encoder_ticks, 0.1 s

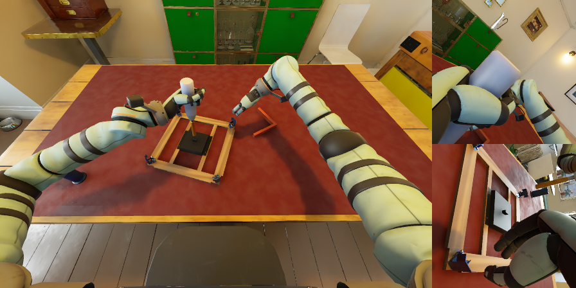R joints 68 30 -28 59 125 -108 -70, 610 -102 110, 30 25 -92, -59 81 3, 20, tips 12 23 104, 18 56 105, 3 56 105. L joints 47 56 -39 124 53 -15 113, 473 21 287, -14 -99 2, -99 14 0, 0, tips 29 -54 86, 16 -29 62, 5 -27 60. Torso joints 193. Base. Head 0 46. Camera 171 0 539, 55 0 -84, 0 -100 0
2824,2393,1732,2719,3474,818,1253,20,12,23,104,18,56,105,3,56,105,2583,2690,1608,3463,2650,1879,3332,0,29,-54,86,16,-29,62,5,-27,60,193,0,0,2048,2047,2571

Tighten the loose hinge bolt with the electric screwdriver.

2823,2394,1732,2722,3475,818,1254,20,12,24,104,18,56,105,4,56,105,2694,2678,1504,3408,2698,1929,3291,0,27,-65,79,18,-36,41,5,-37,44,193,0,0,2048,2045,2571
